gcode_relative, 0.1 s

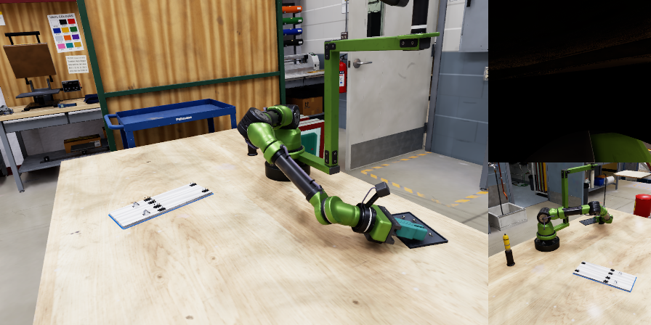R -9 555 26, -85 41 -33, -43 -90 0, 6. Camera 621 1013 473, -38 -86 -33, -90 43 -8

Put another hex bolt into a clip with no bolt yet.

G91 G1 X2.6 Y-1.4 Z7.1 A-0.1 B-0.3 C0.2 S0.2
